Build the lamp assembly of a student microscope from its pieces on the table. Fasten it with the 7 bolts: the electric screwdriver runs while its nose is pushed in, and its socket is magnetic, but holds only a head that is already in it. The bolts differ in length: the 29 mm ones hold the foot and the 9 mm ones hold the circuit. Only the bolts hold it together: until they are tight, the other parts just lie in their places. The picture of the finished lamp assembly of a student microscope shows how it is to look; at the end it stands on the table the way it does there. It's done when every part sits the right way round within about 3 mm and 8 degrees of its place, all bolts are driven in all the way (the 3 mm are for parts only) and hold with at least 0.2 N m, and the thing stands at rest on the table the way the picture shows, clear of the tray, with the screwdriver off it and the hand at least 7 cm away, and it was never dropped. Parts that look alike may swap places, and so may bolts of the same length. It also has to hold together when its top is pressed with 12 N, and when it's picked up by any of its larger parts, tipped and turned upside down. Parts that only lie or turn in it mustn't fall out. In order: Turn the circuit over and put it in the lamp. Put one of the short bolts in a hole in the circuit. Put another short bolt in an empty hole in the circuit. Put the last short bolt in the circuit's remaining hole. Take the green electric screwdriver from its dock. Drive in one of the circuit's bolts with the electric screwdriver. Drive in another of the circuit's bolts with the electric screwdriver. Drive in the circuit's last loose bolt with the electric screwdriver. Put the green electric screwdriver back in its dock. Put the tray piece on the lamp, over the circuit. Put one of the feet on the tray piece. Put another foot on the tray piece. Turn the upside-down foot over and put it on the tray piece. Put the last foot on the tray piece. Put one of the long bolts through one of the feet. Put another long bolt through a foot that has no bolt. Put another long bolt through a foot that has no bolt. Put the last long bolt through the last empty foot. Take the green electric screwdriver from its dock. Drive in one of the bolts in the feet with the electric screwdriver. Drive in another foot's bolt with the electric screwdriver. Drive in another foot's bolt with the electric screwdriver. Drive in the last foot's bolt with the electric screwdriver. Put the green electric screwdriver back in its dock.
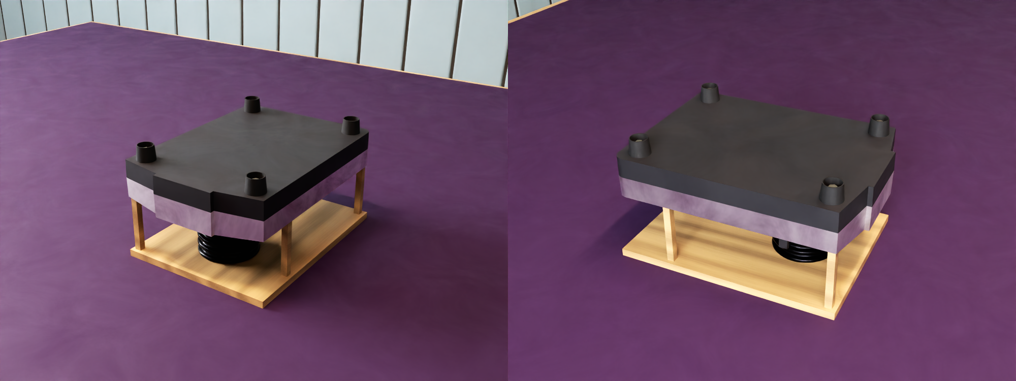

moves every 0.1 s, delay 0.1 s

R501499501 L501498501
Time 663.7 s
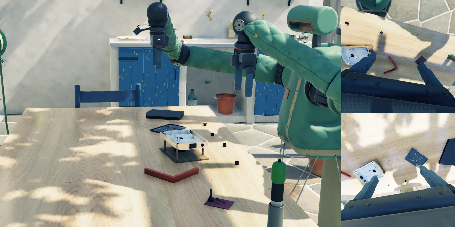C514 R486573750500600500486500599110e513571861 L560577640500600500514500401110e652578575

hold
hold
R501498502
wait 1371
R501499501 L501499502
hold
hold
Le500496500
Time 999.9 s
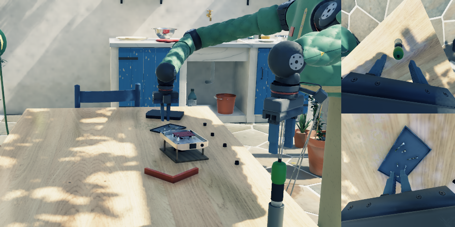C514 R495638778500600500598500519013e531557897 L568591531500600500432500427059e682504578

hold
R501499501500500500497
hold
hold
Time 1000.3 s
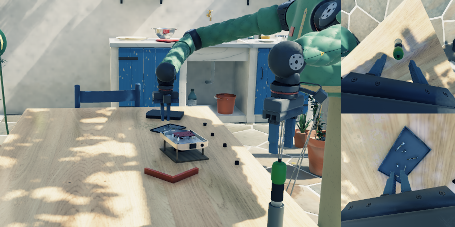C514 R495638778500600500598500519013e531557896 L568591531500600500432500427059e682504578

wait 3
R501499501500500501503
hold
hold
R501498501500500500497
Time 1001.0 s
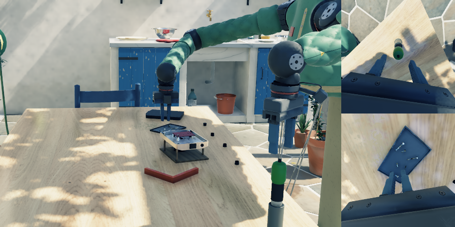C514 R495638778499600500598501519016e531557896 L568591531500600500432500427059e682504578

hold
hold
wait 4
R500499501500500500503
hold
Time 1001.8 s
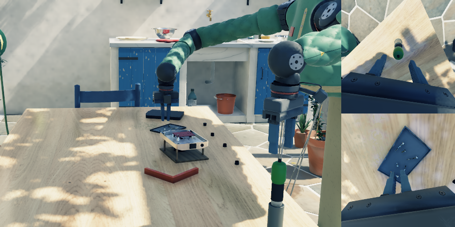C514 R495638778499600500598501519013e531557896 L568591531500600500432500427059e682504578

hold
R501499501500500500497
hold
hold
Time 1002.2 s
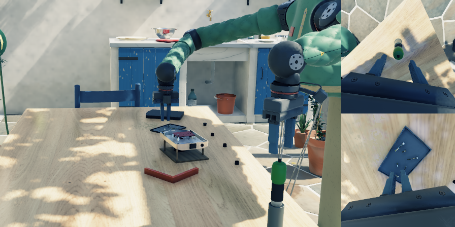C514 R495638778499600500598501519013e531557896 L568591531500600500432500427059e682504578

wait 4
R501499501499500500503
hold
R501498501500500500500
R501498500500500500497
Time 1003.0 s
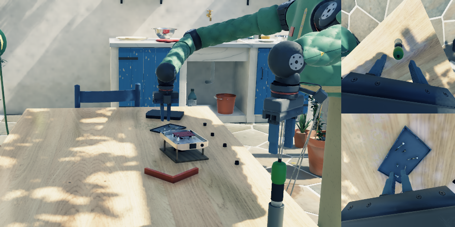C514 R495638778499600500598501519016e532557897 L568591531500600500432500427059e682504578

hold
hold
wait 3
R500499501500500500503
hold
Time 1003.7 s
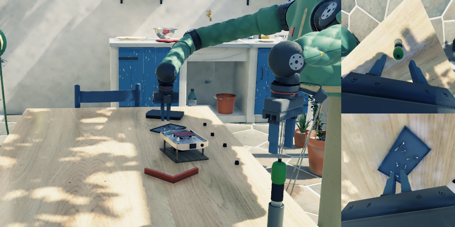C514 R495638778500600500598500519013e531557896 L568591531500600500432500427059e682504578

R501499501
R501499501500500500497
hold
hold
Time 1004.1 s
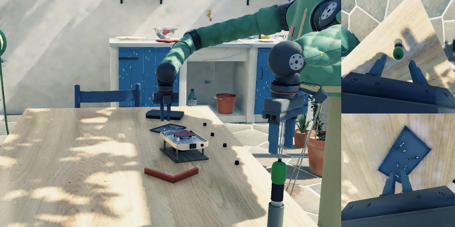C514 R495638778500600500598500519015e531557896 L568591531500600500432500427059e682504578

hold
hold
R501498501
hold
R501499501500500500503
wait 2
R501498501500500500497
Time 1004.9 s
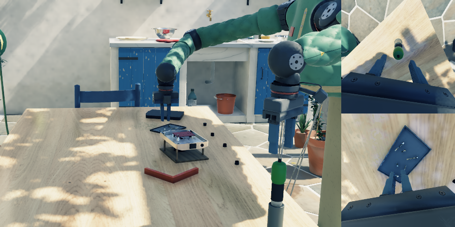C514 R495638778500600500598500519016e531557896 L568591531500600500432500427059e682504578

hold
hold
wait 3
R500499501
R500501501500500501503
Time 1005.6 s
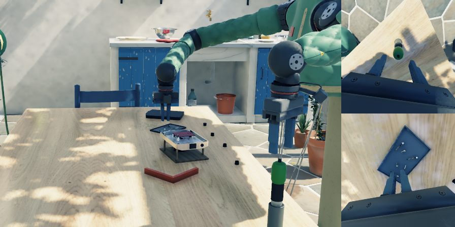C514 R495638778500600500598500519013e531557896 L568591531500600500432500427059e682504578

R501503501
R501507501499500500500
R501510501499500500497
R501513501
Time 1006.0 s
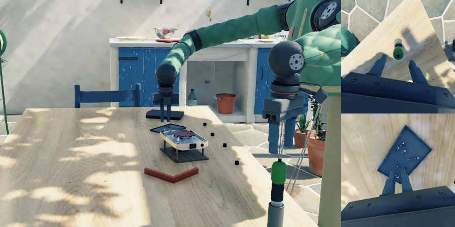C514 R495640778499600500598501519016e532558896 L568591531500600500432500427059e682504578

R501514500500501500500
R500512501e498505492
R501510501
R501507501499500500500
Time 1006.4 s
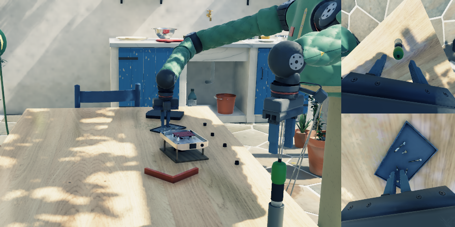C514 R495646778500600500598500518011e532561895 L568591531500600500432500427059e682504578

R501505501
R501502501
hold
hold
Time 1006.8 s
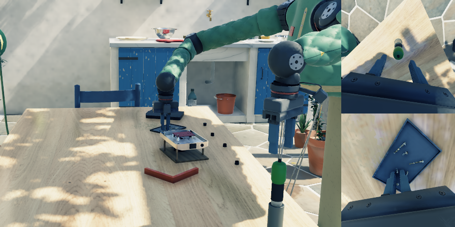C514 R495649778500600499598500518011e532562895 L568591531500600500432500427059e682504578

R500499501
hold
R501499501
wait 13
R501499501500500500489
hold
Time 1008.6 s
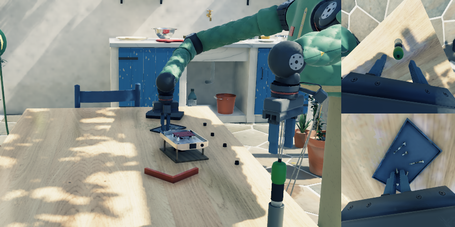C514 R495649778500600499598501518011e532562895 L568591531500600500432500427059e682504578

hold
hold
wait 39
R500497501
R500495501
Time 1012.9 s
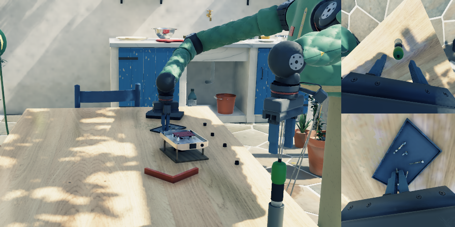C514 R495649778500600499598500518006e532562895 L568591531500600500432500427059e682504578

R500493501
R501490501
R501487498499500500500
R502485494497500500500
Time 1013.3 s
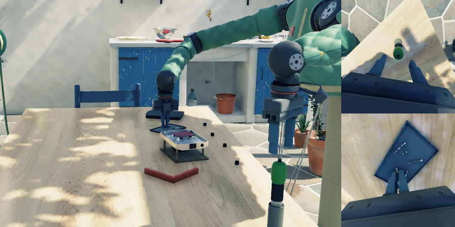C514 R495646778500600499598501518006e532561895 L568591531500600500432500427059e682504578

R503485487493501500500
R504485481489502500500e500503499
R505485476486502499500
R505485471483503499500
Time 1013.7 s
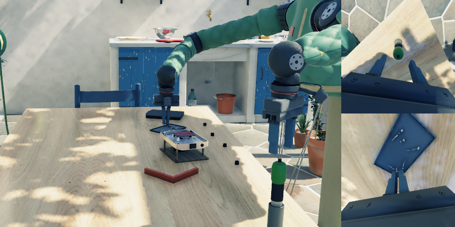C514 R496639770499599487599503516006e533561896 L568591531500600500432500427059e682504578

R505487469482503500500
R505488468482503500500e504515497
R506490468482503499500
R506490468482503499500
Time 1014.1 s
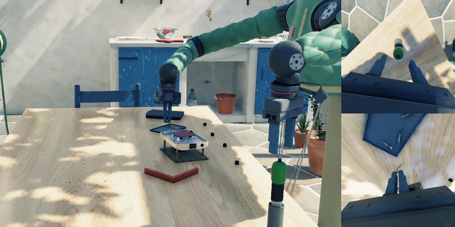C514 R497634756499592462599506511006e535566897 L568591531500600500432500427059e682505578

R506490468481503499500e506519494
R507491469482502499500
R506491469482502499500
R506492469482502499500
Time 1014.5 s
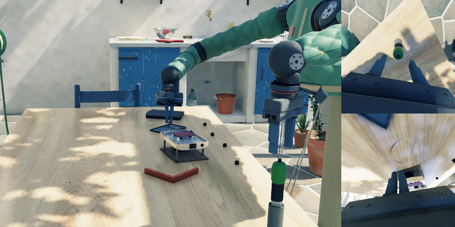C514 R499631742498579439600507505006e538573896 L568591531500600500432500427059e682504578

R506492469481502498500
R506492470481503498500e507525488
R506493470482502498500
R506493469482502498500
